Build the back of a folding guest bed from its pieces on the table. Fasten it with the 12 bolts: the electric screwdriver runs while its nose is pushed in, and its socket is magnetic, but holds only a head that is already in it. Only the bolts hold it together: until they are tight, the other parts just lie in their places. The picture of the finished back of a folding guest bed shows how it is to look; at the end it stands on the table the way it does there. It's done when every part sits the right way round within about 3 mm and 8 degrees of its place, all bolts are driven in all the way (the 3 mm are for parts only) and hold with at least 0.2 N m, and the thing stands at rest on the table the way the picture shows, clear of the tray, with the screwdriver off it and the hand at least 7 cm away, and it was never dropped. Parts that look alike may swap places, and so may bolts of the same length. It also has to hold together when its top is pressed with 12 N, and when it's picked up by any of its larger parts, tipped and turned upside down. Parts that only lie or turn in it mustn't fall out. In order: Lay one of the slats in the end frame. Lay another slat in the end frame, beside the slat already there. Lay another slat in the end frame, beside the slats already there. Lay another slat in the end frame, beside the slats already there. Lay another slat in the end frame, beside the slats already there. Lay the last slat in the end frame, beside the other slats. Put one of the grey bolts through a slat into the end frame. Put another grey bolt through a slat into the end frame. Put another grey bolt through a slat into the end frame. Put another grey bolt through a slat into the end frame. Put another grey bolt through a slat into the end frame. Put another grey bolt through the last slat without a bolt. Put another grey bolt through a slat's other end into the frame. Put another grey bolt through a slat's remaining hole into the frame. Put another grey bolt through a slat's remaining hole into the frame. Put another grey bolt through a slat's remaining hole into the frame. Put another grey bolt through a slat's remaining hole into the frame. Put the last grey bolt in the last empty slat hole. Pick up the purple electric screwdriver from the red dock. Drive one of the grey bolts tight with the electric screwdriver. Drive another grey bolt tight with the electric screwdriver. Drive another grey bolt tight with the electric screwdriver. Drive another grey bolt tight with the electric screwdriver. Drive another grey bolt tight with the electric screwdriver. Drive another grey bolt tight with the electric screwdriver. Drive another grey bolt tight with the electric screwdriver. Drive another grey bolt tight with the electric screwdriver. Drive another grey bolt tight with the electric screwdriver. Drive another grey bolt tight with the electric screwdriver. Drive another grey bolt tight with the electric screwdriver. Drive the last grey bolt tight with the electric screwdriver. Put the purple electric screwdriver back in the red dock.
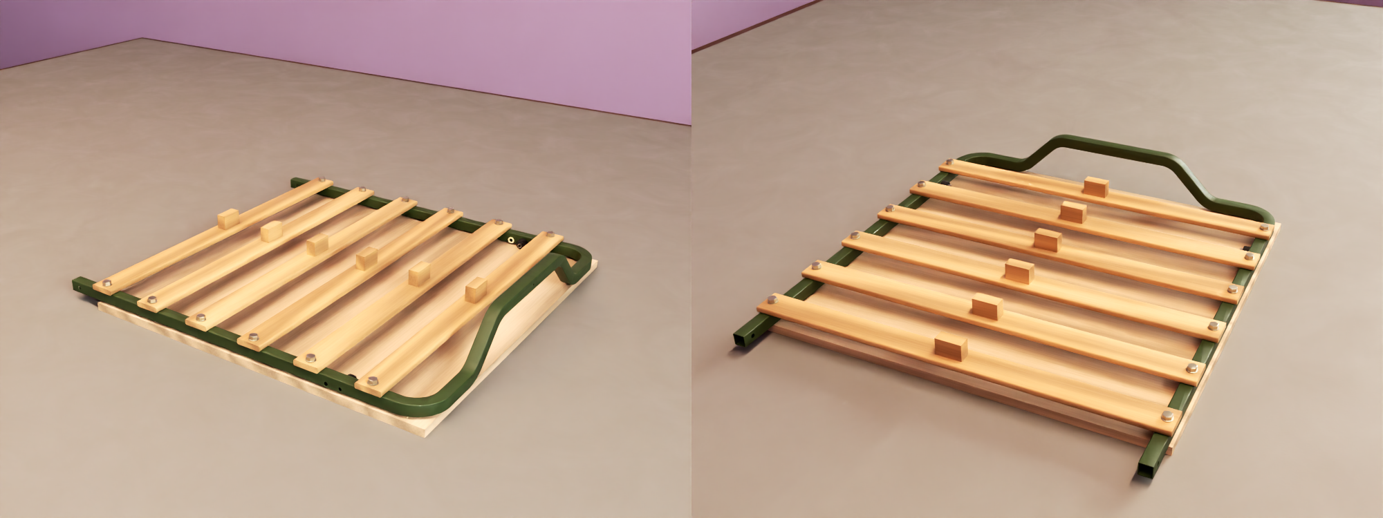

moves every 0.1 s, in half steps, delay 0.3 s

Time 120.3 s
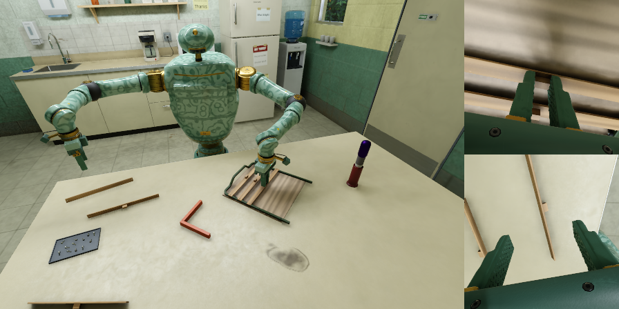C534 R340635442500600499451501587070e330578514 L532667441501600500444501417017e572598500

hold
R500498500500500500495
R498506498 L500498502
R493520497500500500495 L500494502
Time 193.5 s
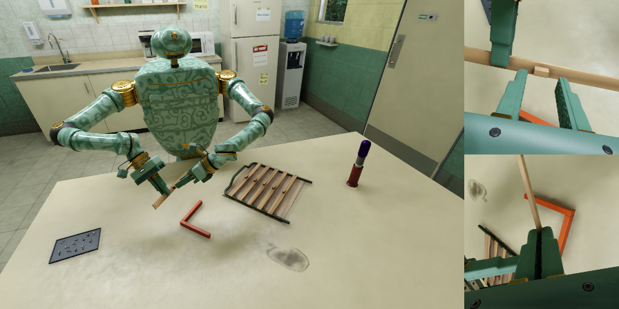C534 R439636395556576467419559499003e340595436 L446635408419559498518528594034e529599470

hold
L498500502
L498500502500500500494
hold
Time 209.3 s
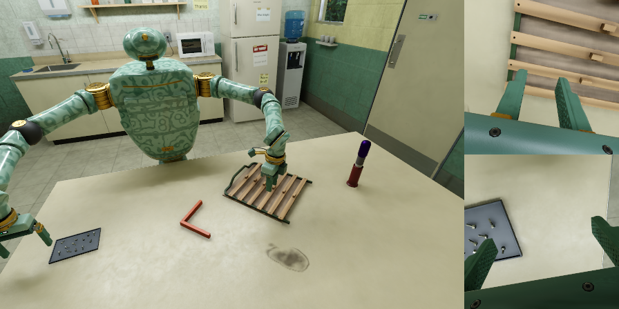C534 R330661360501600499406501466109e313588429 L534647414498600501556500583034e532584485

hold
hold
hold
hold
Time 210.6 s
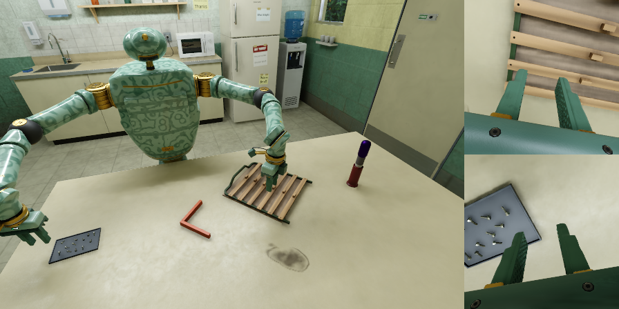C534 R338659370496599514400497494025e315586427 L534647414498600501556500583034e532584485

R507532511
R503524505
R501512504
hold
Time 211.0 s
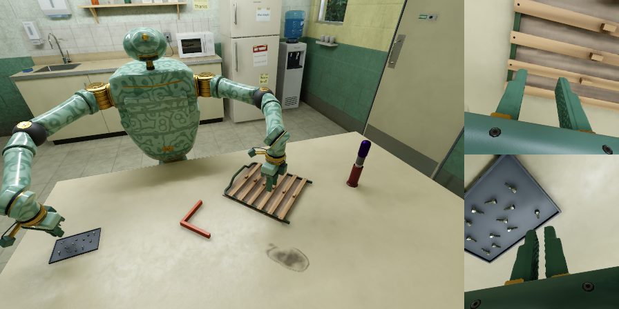C534 R343664376494597524401492510009e319590426 L534647414498600501556500583034e532584485

hold
hold
hold
hold
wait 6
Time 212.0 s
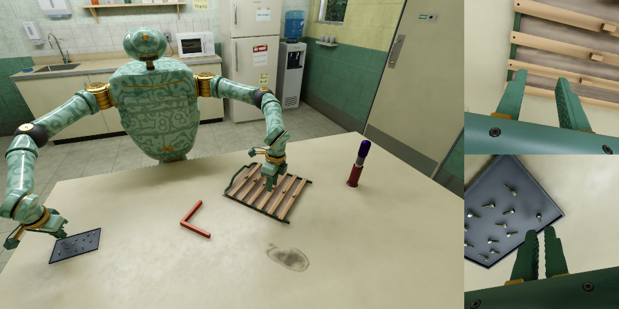C534 R343666376495597524401492509009e319590426 L534647414498600501556500583034e532584485

hold
R500502502
R498510502500504500500
R497518503500506500500
R497520503500504498500
R498518502500504498500
R500514502500502500500
R500508500
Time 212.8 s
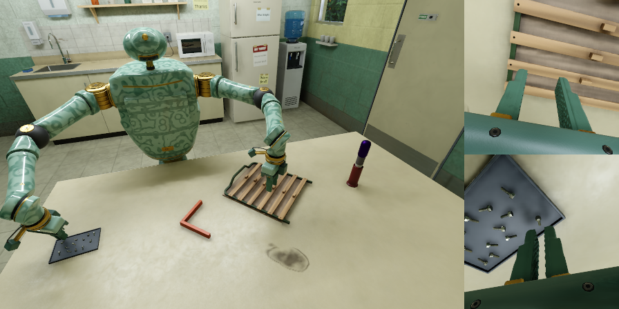C534 R343669377495597524401492512009e319592426 L534647414498600501556500583034e532584485

hold
hold
hold
hold
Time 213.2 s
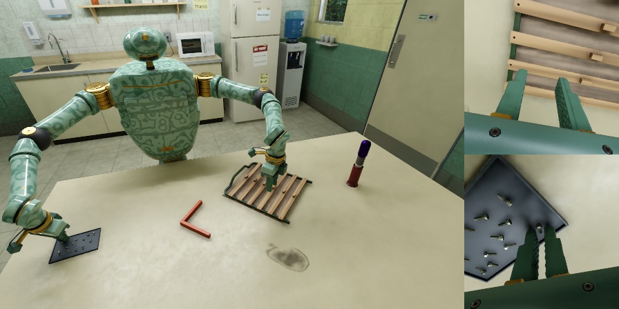C534 R343672377496597525401493513009e320594426 L534647414498600501556500583034e532584485

hold
R498500500500500500497
hold
hold
R500500502500500500497
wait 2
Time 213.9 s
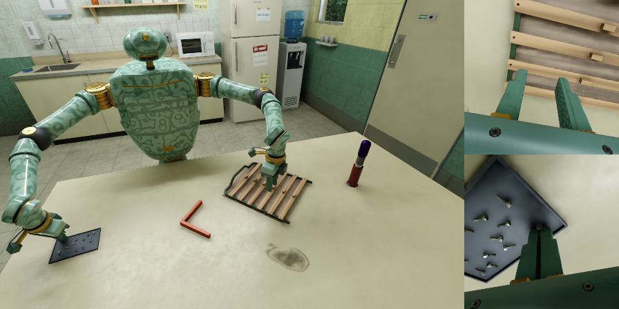C534 R343672377496597525401493513002e320594426 L534647414498600501556500583034e532584485

R500500502500500500508
hold
hold
hold
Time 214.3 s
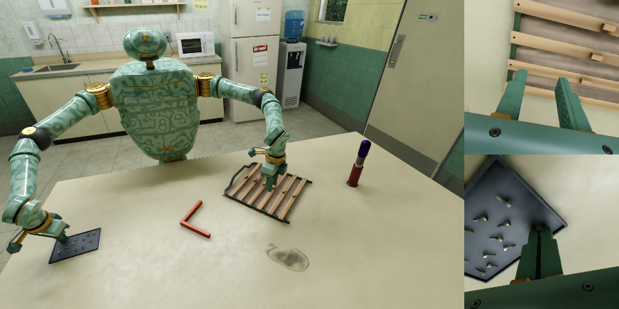C534 R343672377496597524401493513002e320594426 L534647414498600501556500583034e532584485

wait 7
L500498500500500500494
R500492500 L498492500500502500500
R500484502 L494482501498506500500
R512472506495496497500 L475472499494522501494
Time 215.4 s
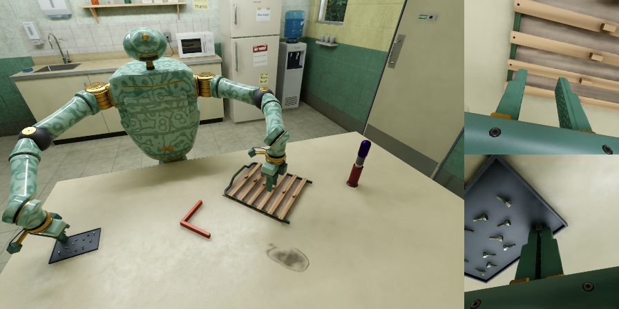C534 R343672377496597524401493513002e320594426 L534647414498600501556500583033e532584485

R527462512488488492500 L454468496491540504500
R552458519480478484500 L433468493489558507494
R575460524472470478500 L418472492485570507500
R589462529467466473500 L412476493483574508500
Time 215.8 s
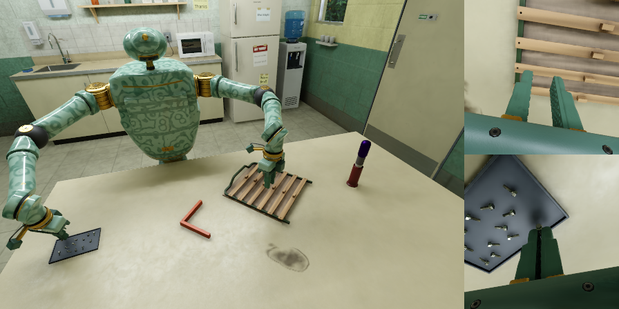C534 R346666378497598520400496509002e315590428 L528642413496600497569504572022e533582487

R593460532465464471500 L410476494483574508500
R596458534462462470500 L408474492483574508500
R600458535464462469500 L408472492483574508500
R600462535465462471500 L406472493485574507503
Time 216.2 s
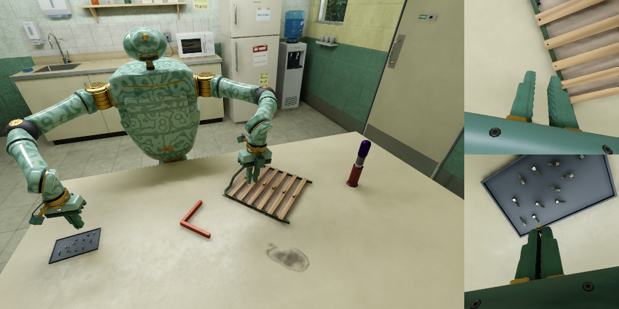C534 R364658384513599497402512482002e305589433 L509636412488599490596514523016e533583487

R600464535463460472500 L404472493485574507500
R601462537462460470500 L404472493483574508496
R601458537464462469500 L406472493483574508500
R601456537462462470500 L410472492483574508500
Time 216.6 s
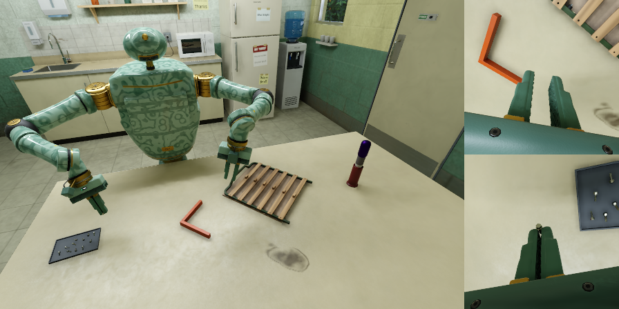C534 R386649391537590477416522450002e302591436 L489630410476597489592519466019e529585482

R601458537462462470500e517518492 L411470496483574508500
R599458537463462472500 L412470500483576508500
R597456539463460472500 L416472501485574507500
R593460540465462471500 L416474501485574507500
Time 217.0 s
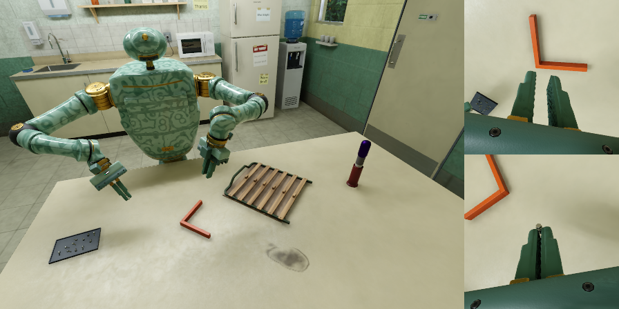C534 R409640399563571469440520423002e304595435 L468624409466594495557516419015e522586474

R587464538467466473500 L414472499483574508500
R562472527475474481500 L418476500485566507500
R537482516485484487500 L427484502487554507500
R518492508 L443506503491534504500
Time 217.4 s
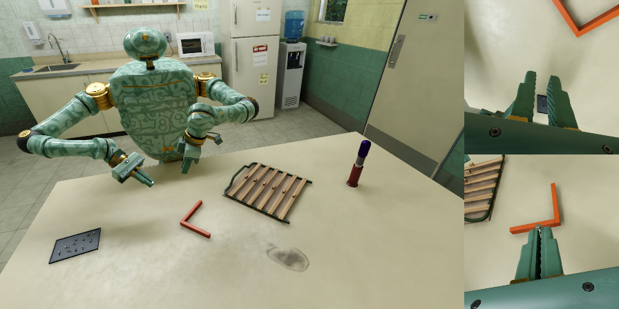C534 R429631407584548474467506406002e312602433 L449618408460592506502507400015e510587463

R505498503498498498500 L462524503496516501500
L480524502
R500500502 L494516499
L500506500
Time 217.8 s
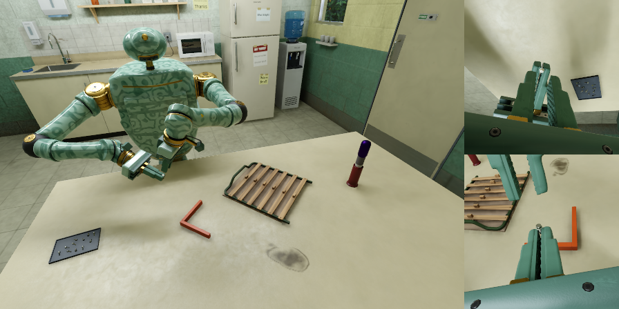C534 R434628410588542477474501403002e314604432 L437619409460591512473501404015e500589458

hold
hold
hold
hold
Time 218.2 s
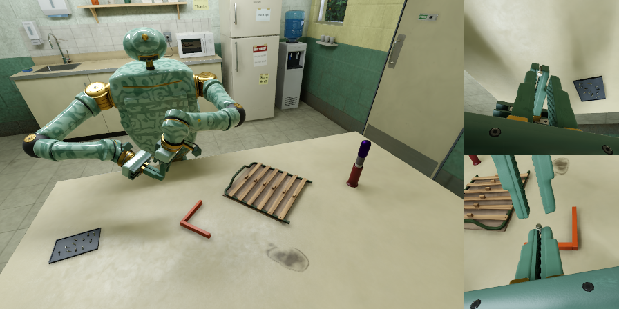C534 R434628410588542477474501403002e314604432 L436621409460591512473501404015e500590458

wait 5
L498500502498500500497
L495506503498500500507
L491510506500500500500
L489514507
L491514504
L495508503
